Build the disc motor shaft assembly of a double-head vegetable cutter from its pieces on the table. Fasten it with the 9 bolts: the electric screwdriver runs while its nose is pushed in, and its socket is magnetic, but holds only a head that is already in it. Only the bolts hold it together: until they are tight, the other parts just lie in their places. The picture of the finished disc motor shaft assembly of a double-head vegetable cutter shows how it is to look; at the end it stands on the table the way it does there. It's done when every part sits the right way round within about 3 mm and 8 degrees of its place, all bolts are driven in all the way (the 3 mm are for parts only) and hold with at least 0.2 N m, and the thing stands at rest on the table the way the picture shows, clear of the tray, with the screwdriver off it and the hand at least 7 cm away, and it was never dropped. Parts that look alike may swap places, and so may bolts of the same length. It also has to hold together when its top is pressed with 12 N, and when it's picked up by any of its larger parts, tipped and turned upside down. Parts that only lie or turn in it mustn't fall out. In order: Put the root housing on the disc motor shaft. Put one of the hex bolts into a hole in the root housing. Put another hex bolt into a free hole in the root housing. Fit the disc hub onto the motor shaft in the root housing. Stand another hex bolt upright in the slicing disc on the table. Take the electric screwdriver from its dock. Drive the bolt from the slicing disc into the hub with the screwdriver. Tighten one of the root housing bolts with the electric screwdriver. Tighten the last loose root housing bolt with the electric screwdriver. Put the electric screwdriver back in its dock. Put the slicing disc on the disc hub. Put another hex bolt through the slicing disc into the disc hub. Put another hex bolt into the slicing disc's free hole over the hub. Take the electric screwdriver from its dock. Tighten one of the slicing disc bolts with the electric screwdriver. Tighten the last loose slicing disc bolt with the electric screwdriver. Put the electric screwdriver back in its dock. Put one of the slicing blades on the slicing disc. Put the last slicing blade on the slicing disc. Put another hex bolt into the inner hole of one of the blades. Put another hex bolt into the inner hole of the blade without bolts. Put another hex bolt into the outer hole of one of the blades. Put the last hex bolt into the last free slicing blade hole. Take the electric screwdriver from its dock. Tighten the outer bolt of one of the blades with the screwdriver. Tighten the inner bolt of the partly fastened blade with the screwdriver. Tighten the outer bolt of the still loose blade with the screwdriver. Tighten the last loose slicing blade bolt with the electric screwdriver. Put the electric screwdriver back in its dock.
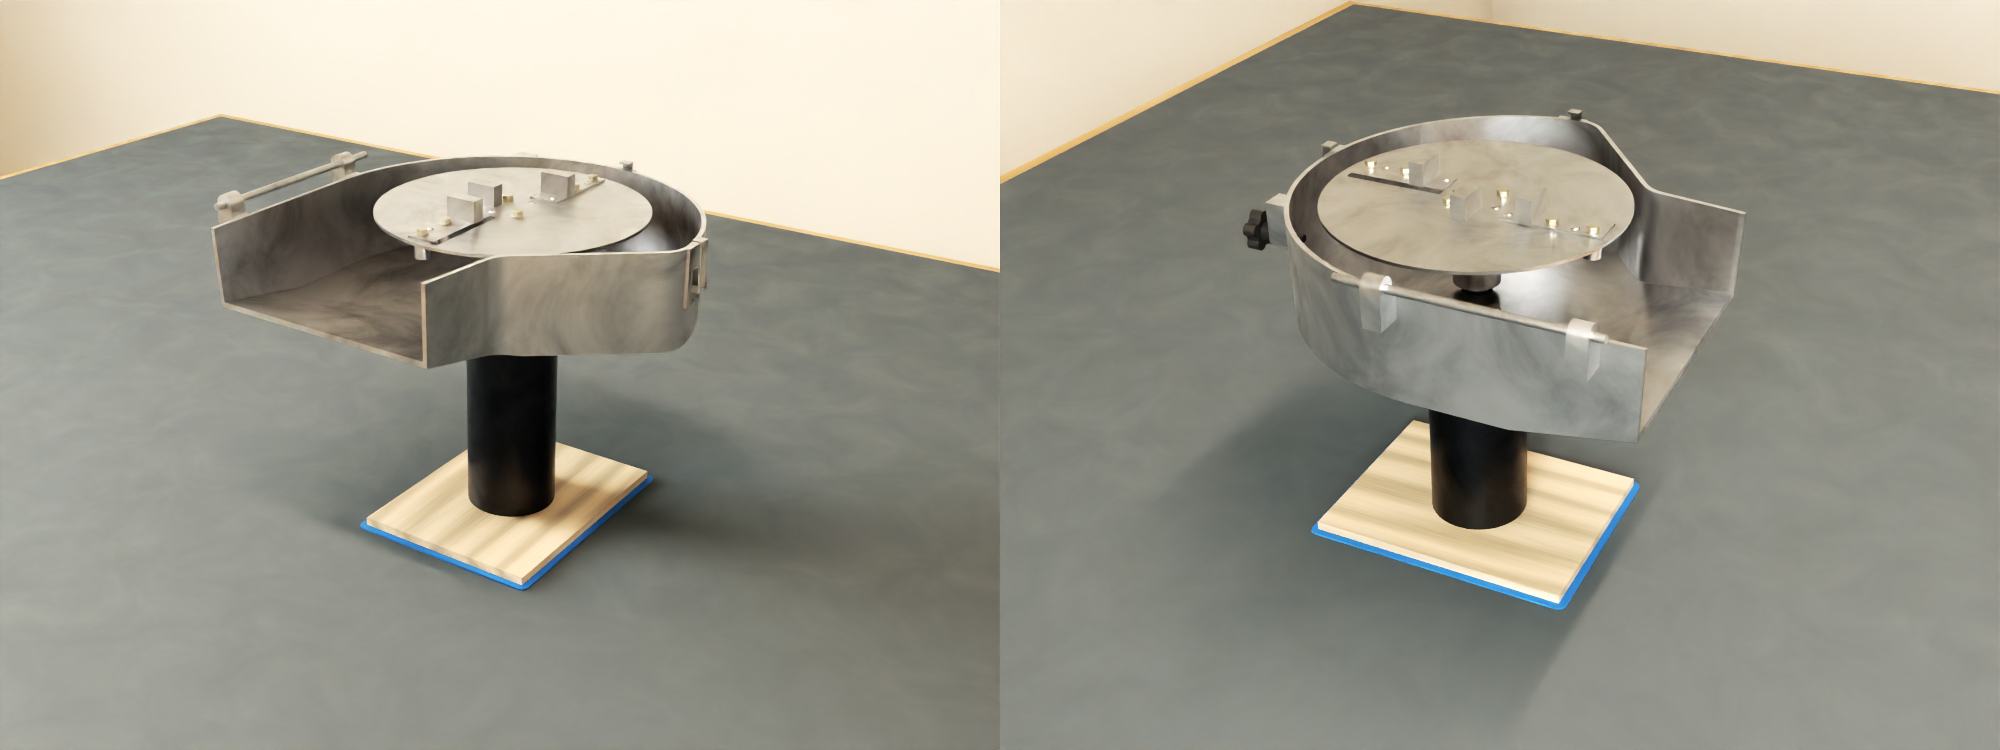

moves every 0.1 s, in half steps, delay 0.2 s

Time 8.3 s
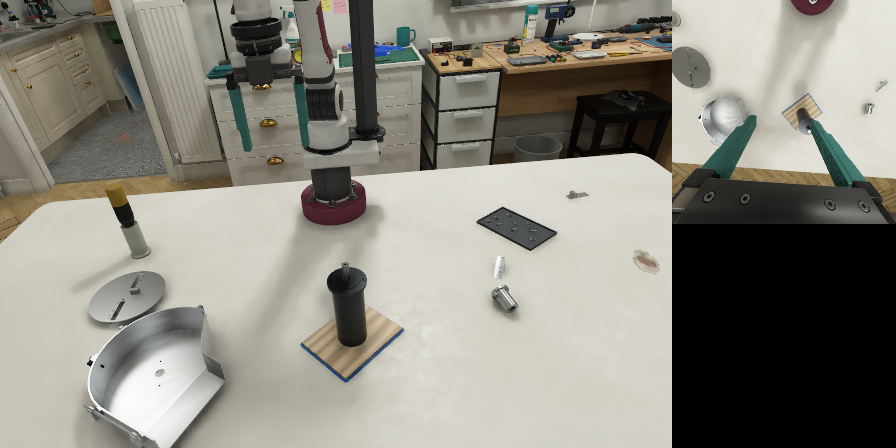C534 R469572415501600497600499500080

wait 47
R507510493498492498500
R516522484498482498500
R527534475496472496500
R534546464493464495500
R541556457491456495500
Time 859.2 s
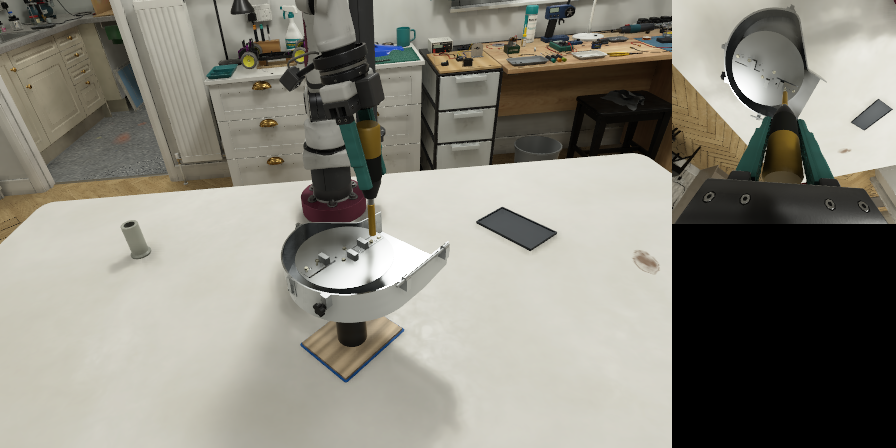C534 R504579392522597488550500587036

R498510502
R500506502
R500504500
R500504500
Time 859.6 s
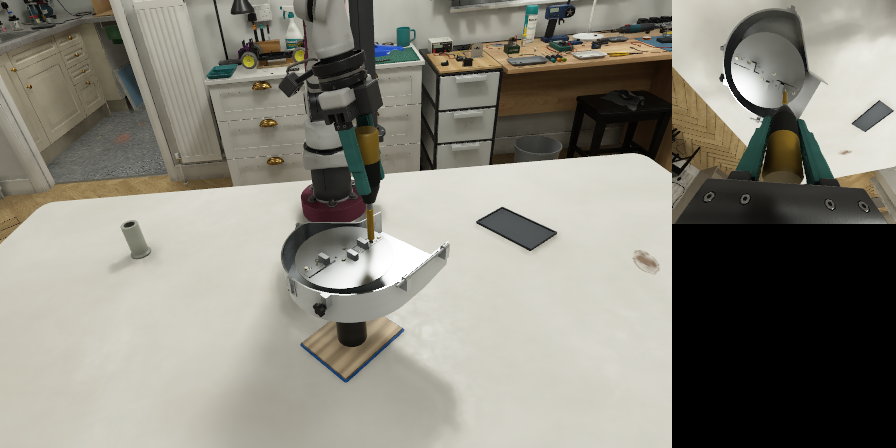C534 R503582392522597488550500587036

R500502500
R498500502
R496502502
hold
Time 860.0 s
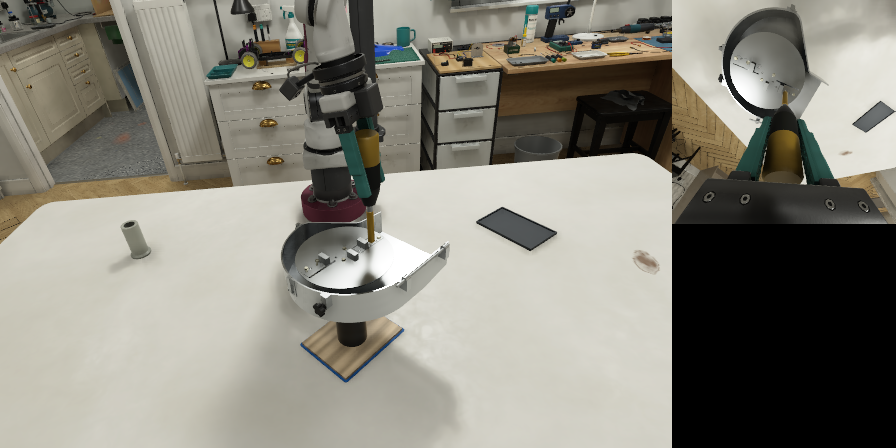C534 R503583392522597488550500587036

R496502502
R500500500
R500502500
hold
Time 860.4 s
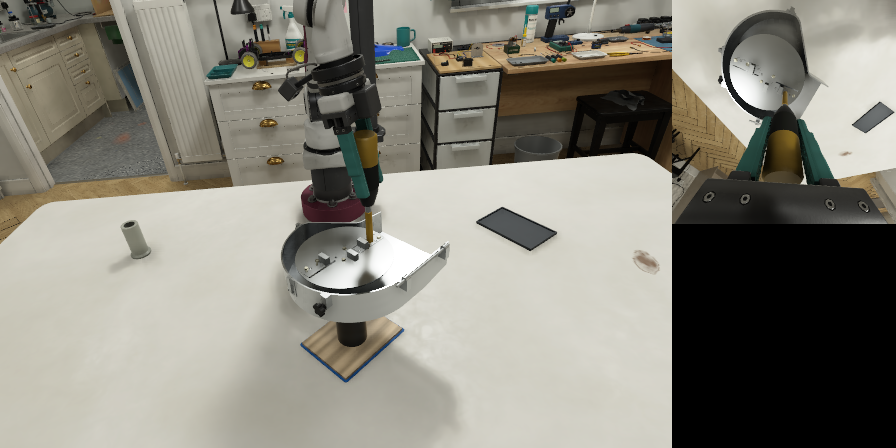C534 R503583393522597488550500587036

hold
hold
hold
hold
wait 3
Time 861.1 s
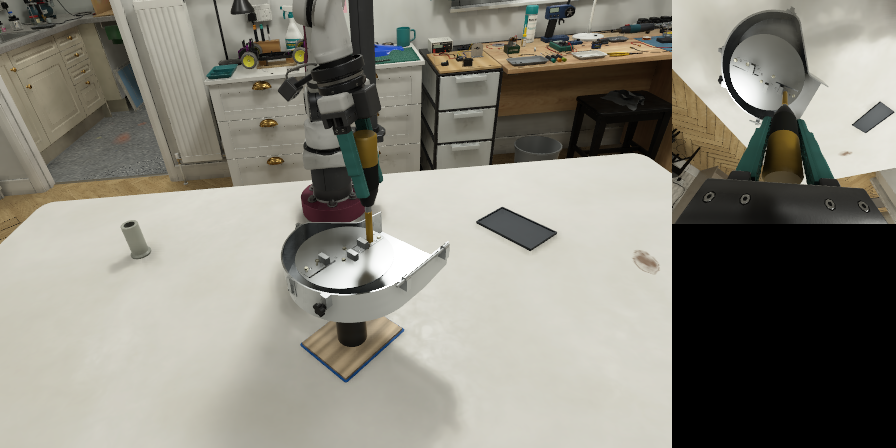C534 R503583393522597488550500587036

hold
R500504500
hold
R500504500
hold
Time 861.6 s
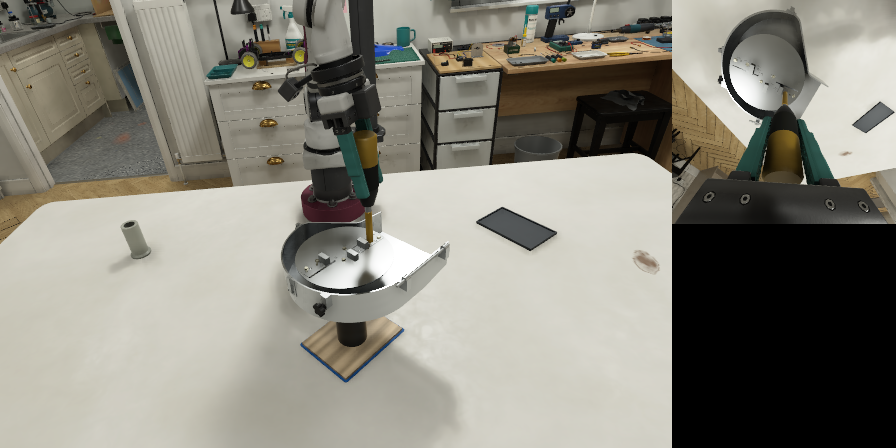C534 R503583393522597488550500587036

R500506500
hold
R500502500
hold
R500500500
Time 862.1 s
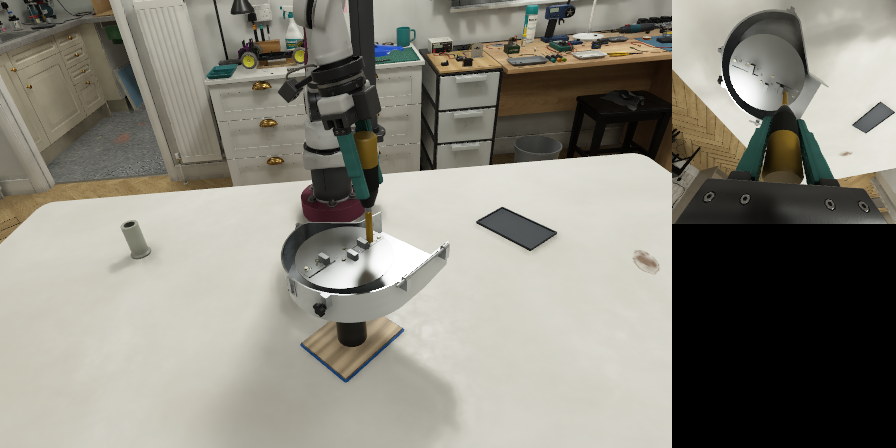C534 R503583393522597488550500587036

R500496500
hold
R502500498
R502502498
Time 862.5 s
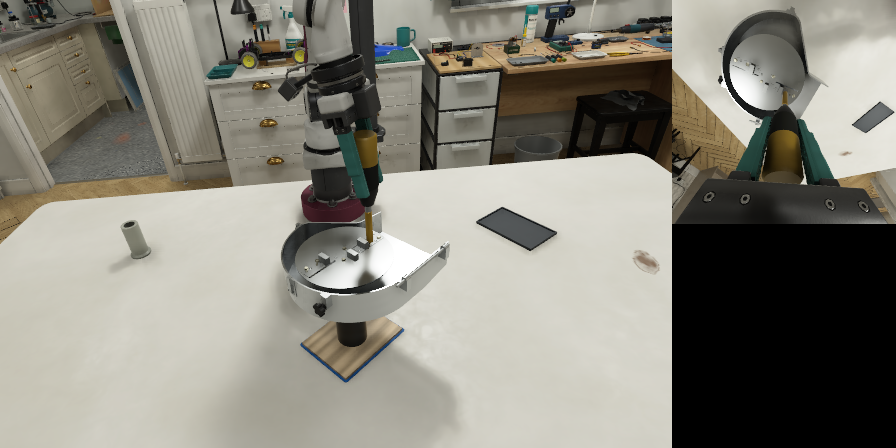C534 R503583393522597488550500587036

hold
hold
hold
hold
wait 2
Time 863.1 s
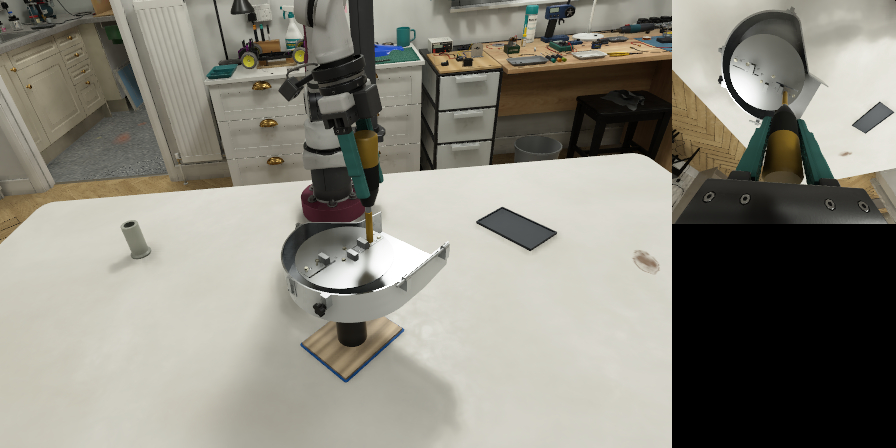C534 R503583393521597489550499587036

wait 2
R502496498
R504492498
R504494498
R504500498
R502502500
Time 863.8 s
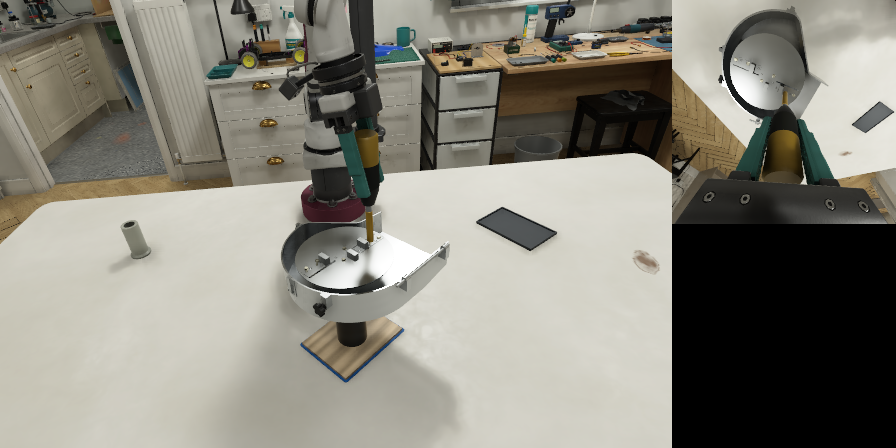C534 R503582392521597489550499587036

R500500500
R500500500
R498500500
R498500502
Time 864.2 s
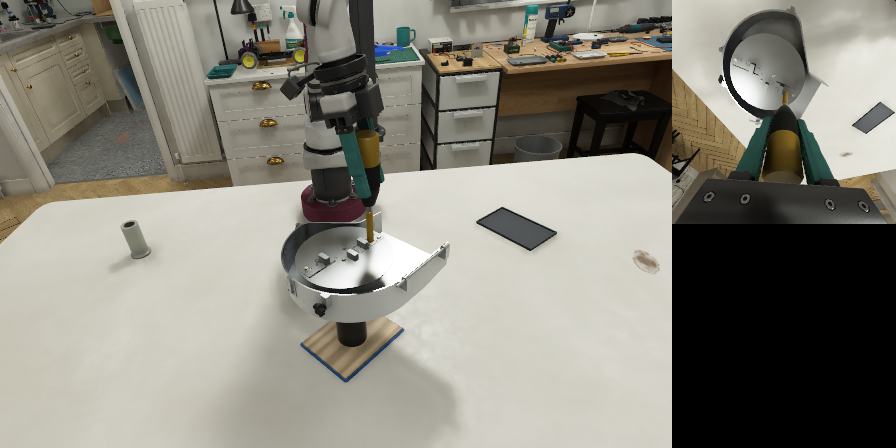C534 R503583392521597489550500587036

hold
R498500500
R498502500
hold
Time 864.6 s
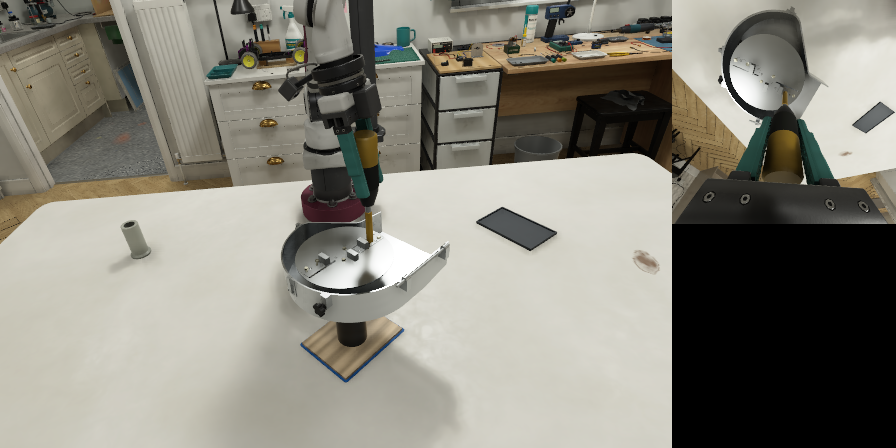C534 R503583393521597488550500587036

hold
hold
hold
hold
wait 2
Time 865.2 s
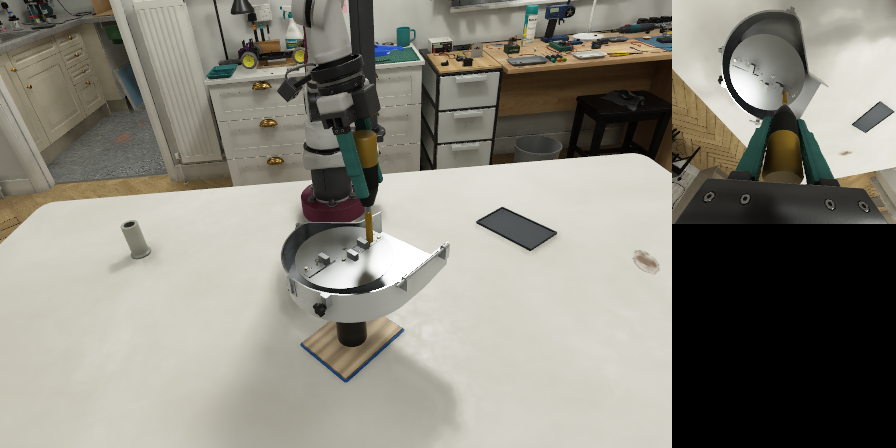C534 R503583393522597488550499587036

hold
hold
R500504500
hold
R500506500
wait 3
R500502500
R500500500
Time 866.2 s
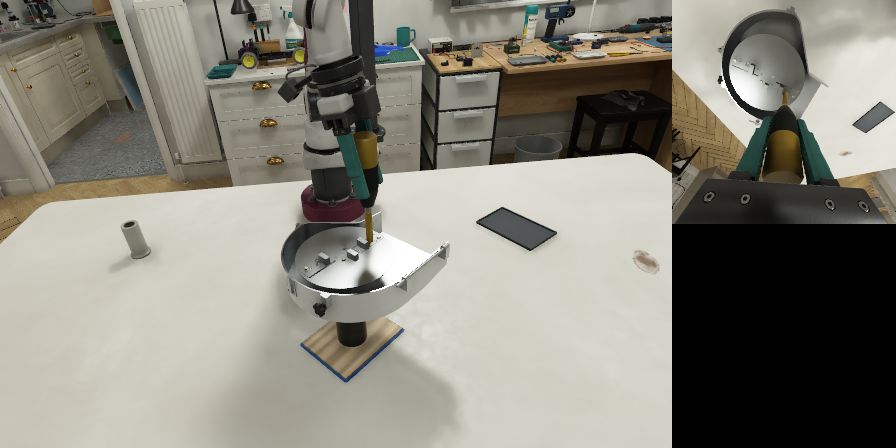C534 R503583393522597488550500587036

R500498498
R500496498
R502498500
R502502500
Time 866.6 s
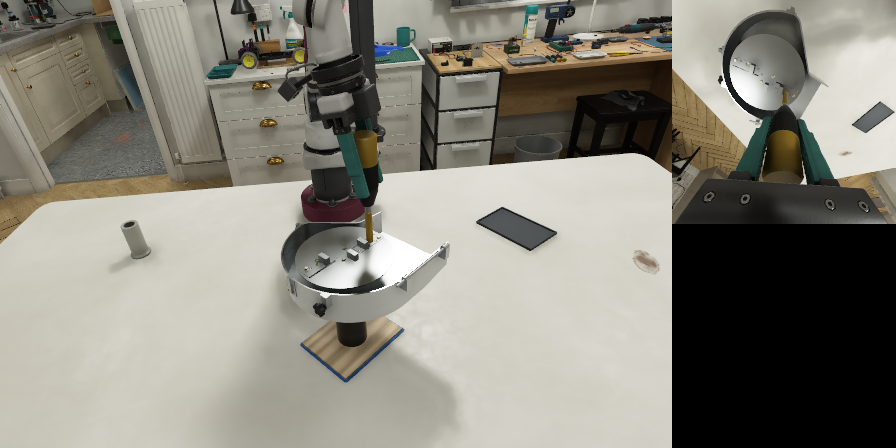C534 R503583393522597488550499587036

hold
hold
hold
hold
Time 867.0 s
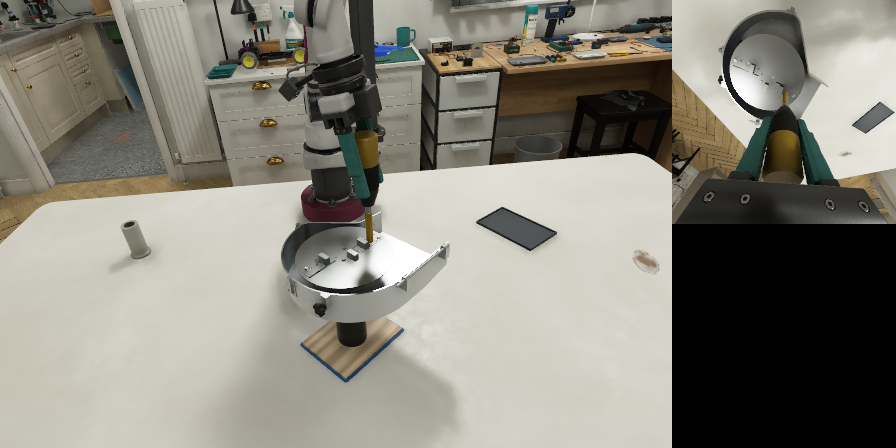C534 R503583393521597488550499587036

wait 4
R502500498
R504494498
R506492497
hold
R502500500
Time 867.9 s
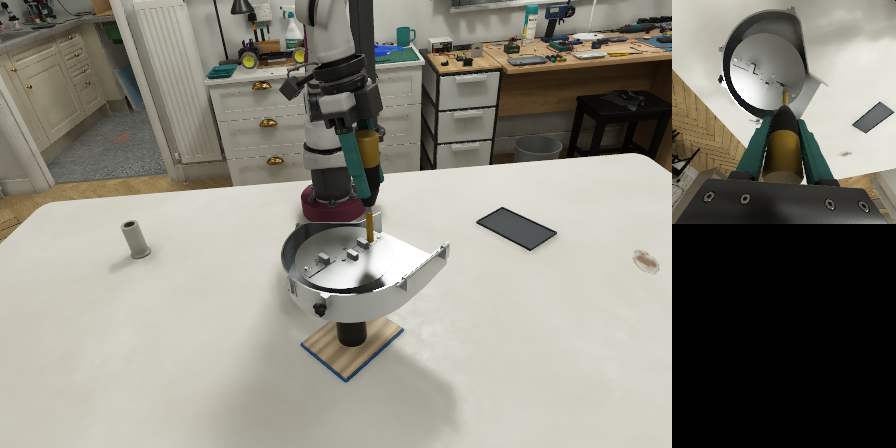C534 R503583392521597489550500587036

R500502500
hold
R498500500
hold
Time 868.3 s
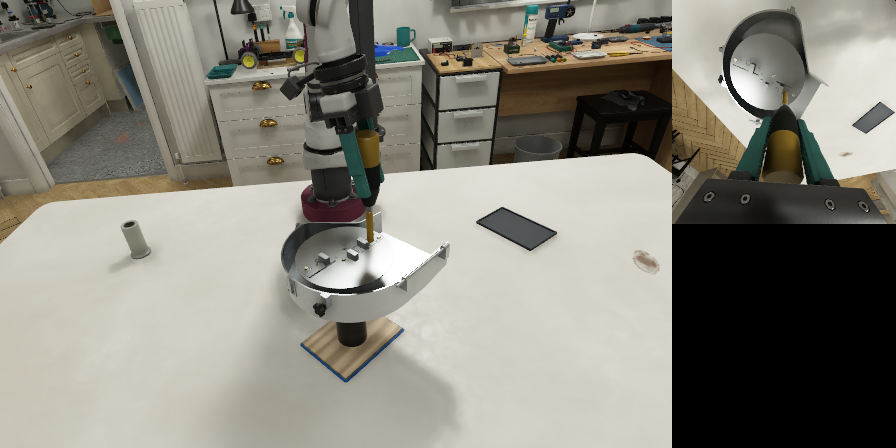C534 R503583392521597489550500587036

R498498502
R498500502
hold
hold
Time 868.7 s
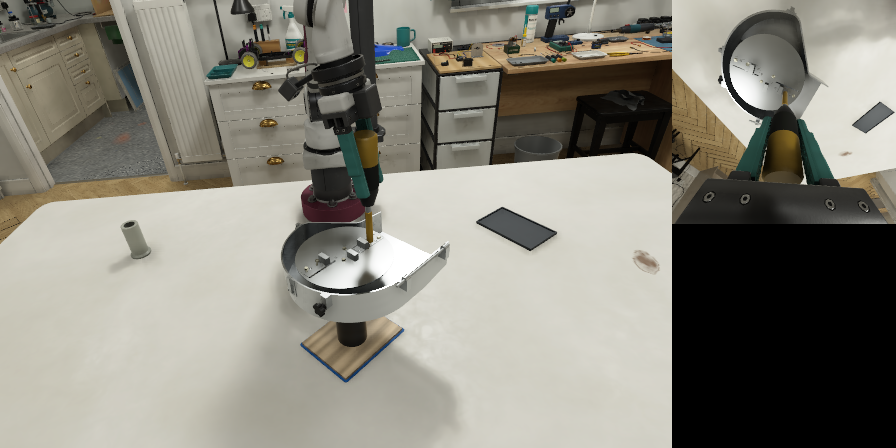C534 R503583393522597488550500587036

R500502500
hold
hold
hold
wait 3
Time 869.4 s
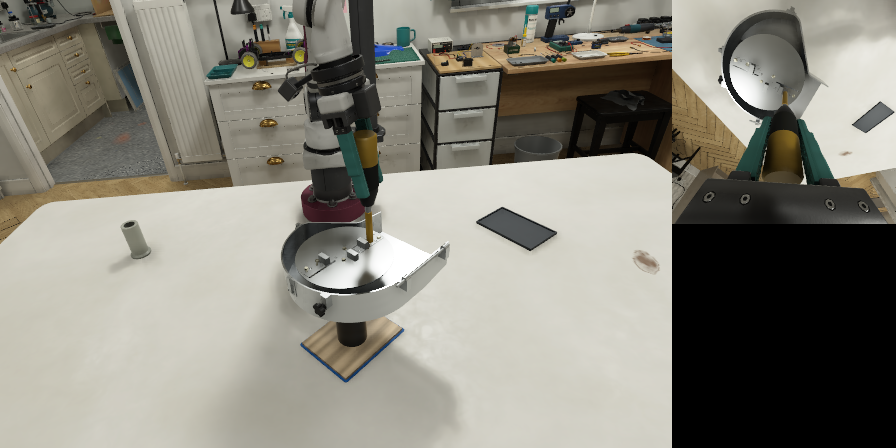C534 R503583393522597488550500587036

hold
hold
hold
R500504500
R500506500
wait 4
R500502500
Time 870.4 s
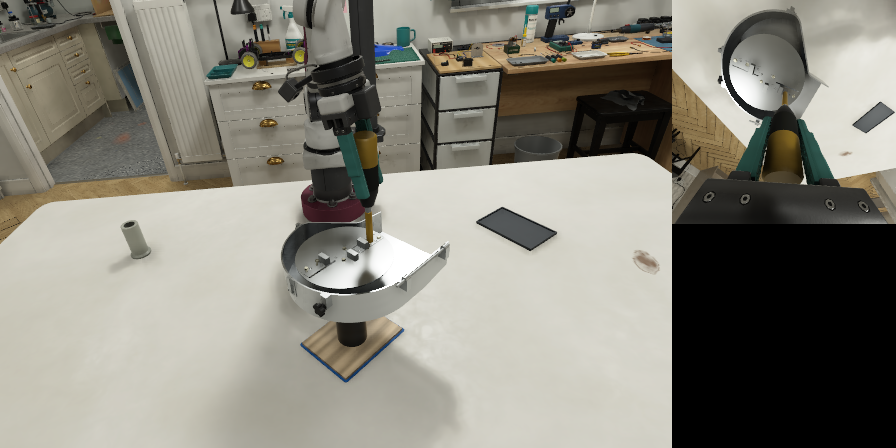C534 R503583393522597488550500587036

R500498500
R500496500
hold
R502500500
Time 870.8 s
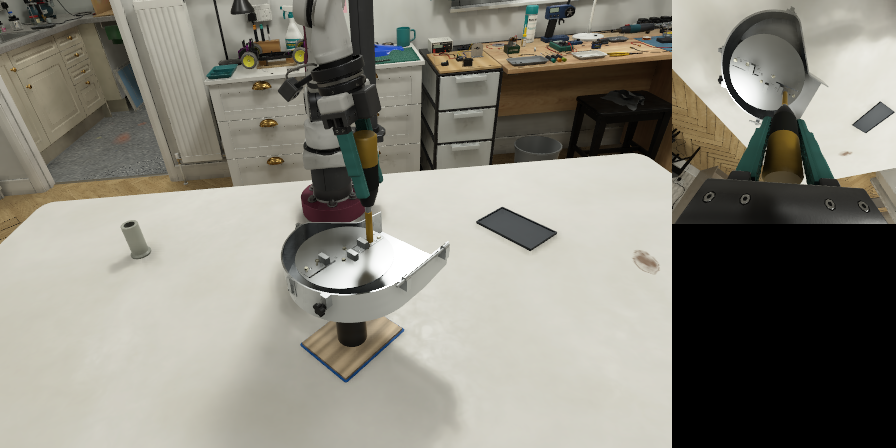C534 R503583393522597488550500587036

hold
R502500498
hold
hold
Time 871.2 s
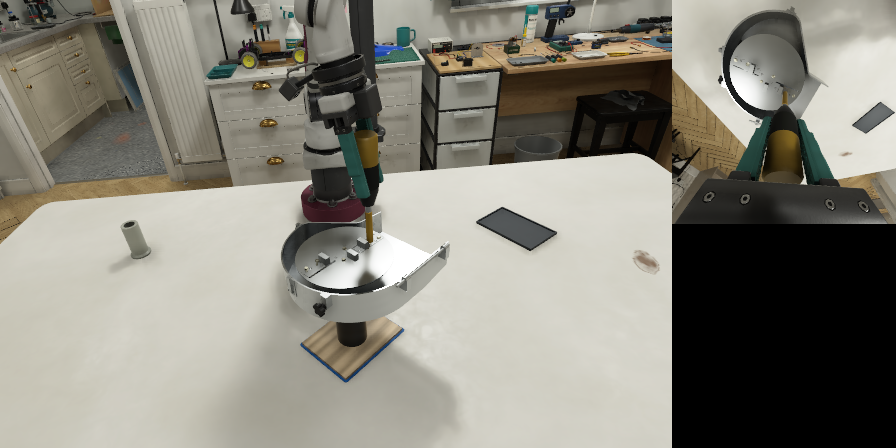C534 R503583393521597488550500587036

hold
hold
hold
hold
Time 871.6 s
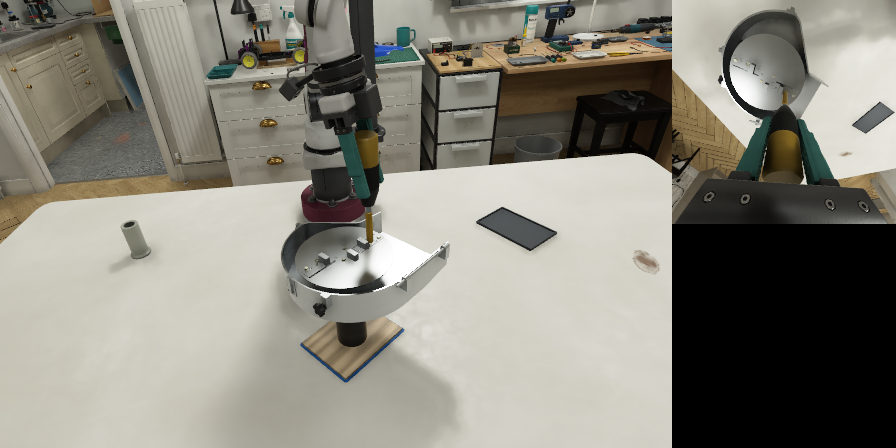C534 R503583393521597489550499587036

hold
R502496498
R504492498
R504492498
R502498498
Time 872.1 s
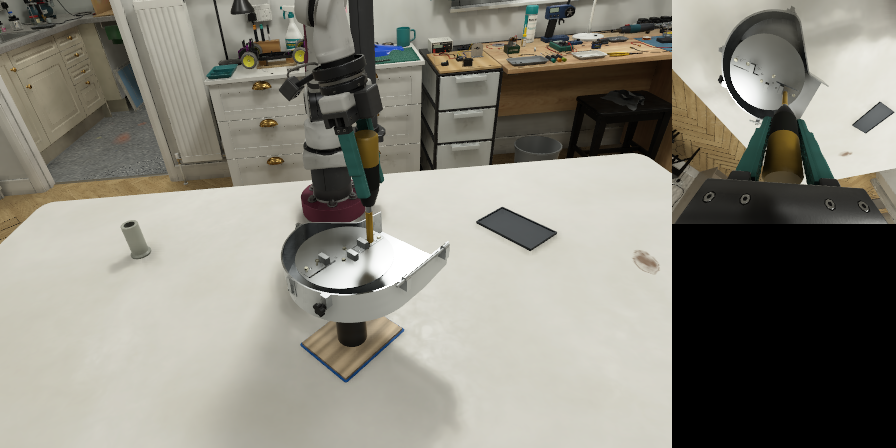C534 R503583392521597489550499587036

hold
R500502500
hold
R498498500
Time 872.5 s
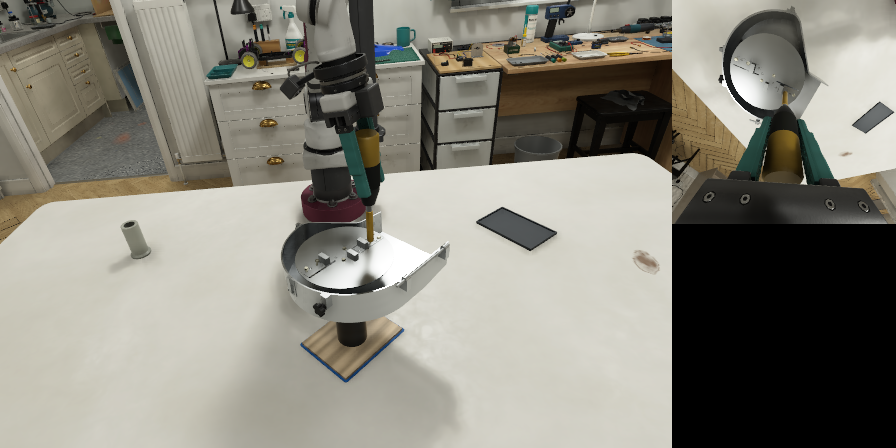C534 R503583392521597489550499587036

R498498500
R498500502
R498502502
hold
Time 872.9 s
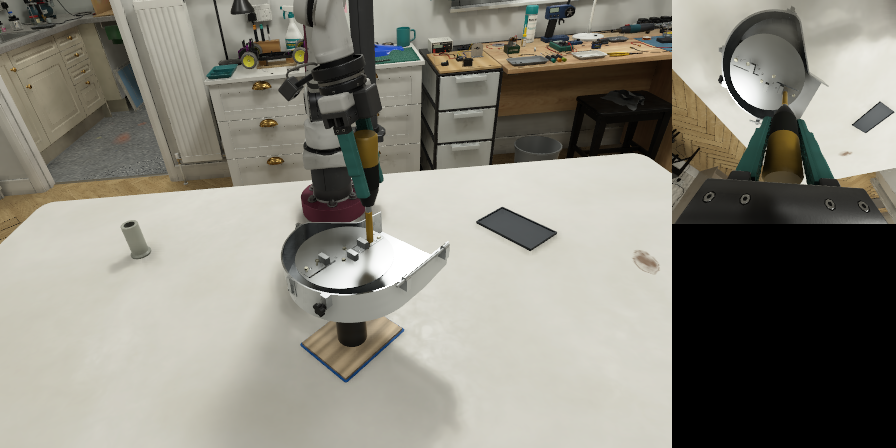C534 R503583393521597488550499587036

hold
hold
hold
hold
hold
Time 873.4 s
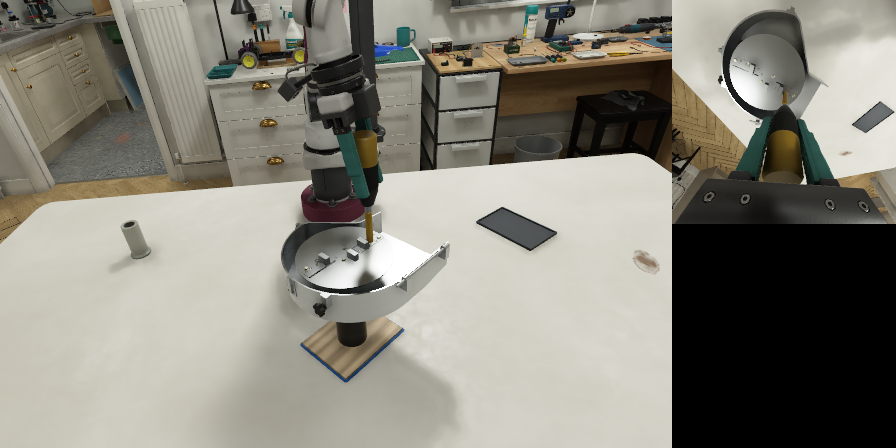C534 R503583393522597488550500587036

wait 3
R500502500
R500504500
R500506500
hold
hold
R500504498
hold
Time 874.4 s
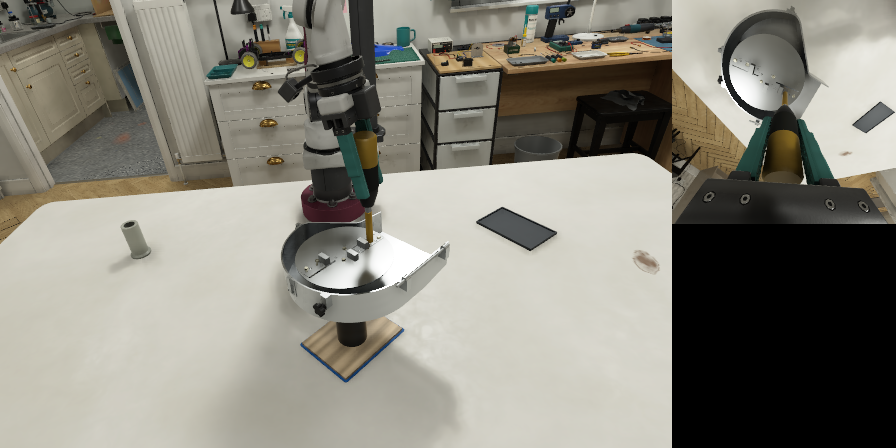C534 R503583393522597488550500587036

R500502500
R500498500
R500496500
hold
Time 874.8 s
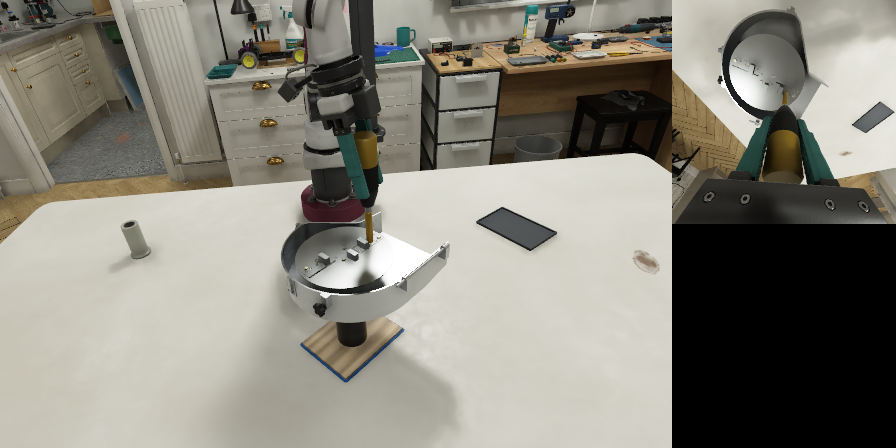C534 R503583393522597488550499587036

R502500500
hold
hold
hold
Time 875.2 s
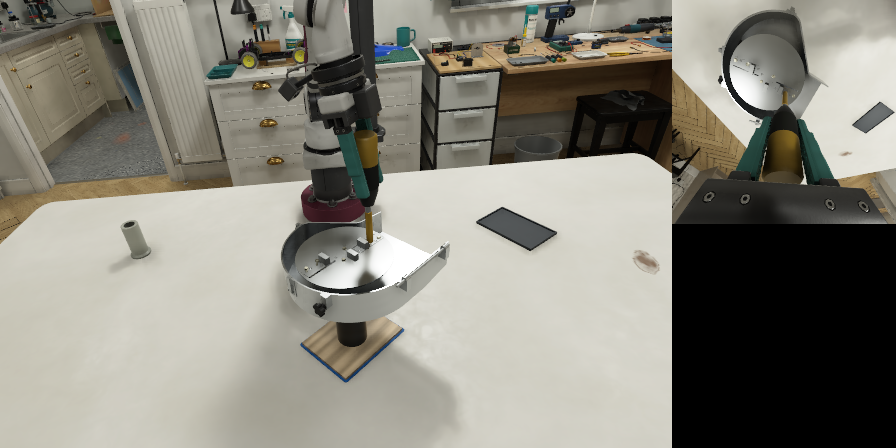C534 R503583393521597488550500587036

hold
hold
hold
hold
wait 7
